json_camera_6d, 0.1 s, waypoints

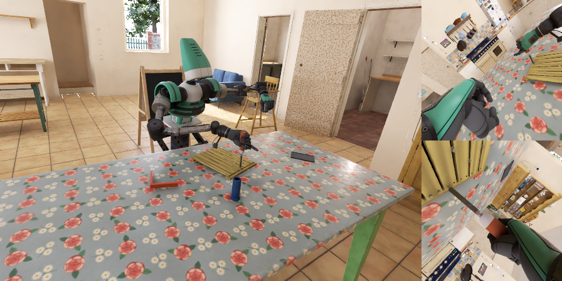R 197 36 1235, 44 46 -77, 86 3 52, 0, tips 33 78 94, 29 110 121, 5 34 71, -9 30 66, -21 28 66. L 362 -182 1588, 0 99 13, -22 -13 97, 3, tips 18 -34 107, 18 -60 108, 6 -43 74, -10 -40 66, -21 -39 59. Base. Camera 1424, 6 -92 -38
{"right": {"position": [0.197, 0.036, 1.235], "rotation": [-0.265, 0.886, 0.380, 0.855, 0.034, 0.517], "gripper": 0.000, "thumb": [0.033, 0.078, 0.094], "index": [0.029, 0.110, 0.121], "middle": [0.005, 0.034, 0.071], "ring": [-0.009, 0.030, 0.066], "little": [-0.021, 0.028, 0.066]}, "left": {"position": [0.362, -0.182, 1.588], "rotation": [-0.975, 0.033, -0.219, -0.222, -0.131, 0.966], "gripper": 0.003, "thumb": [0.018, -0.034, 0.107], "index": [0.018, -0.060, 0.108], "middle": [0.006, -0.043, 0.074], "ring": [-0.010, -0.040, 0.066], "little": [-0.021, -0.039, 0.059]}, "base": [0.000, 0.000, 0.000]}

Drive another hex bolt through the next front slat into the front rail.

{"right": {"position": [0.197, 0.035, 1.235], "rotation": [-0.270, 0.884, 0.383, 0.854, 0.036, 0.519], "gripper": 0.000, "thumb": [0.033, 0.080, 0.094], "index": [0.028, 0.109, 0.123], "middle": [0.005, 0.044, 0.054], "ring": [-0.010, 0.043, 0.054], "little": [-0.023, 0.040, 0.048]}, "left": {"position": [0.362, -0.181, 1.588], "rotation": [-0.975, 0.031, -0.219, -0.221, -0.143, 0.965], "gripper": 0.003, "thumb": [0.018, -0.034, 0.107], "index": [0.018, -0.060, 0.107], "middle": [0.006, -0.044, 0.074], "ring": [-0.010, -0.040, 0.066], "little": [-0.021, -0.039, 0.059]}, "base": [0.000, 0.000, 0.001]}
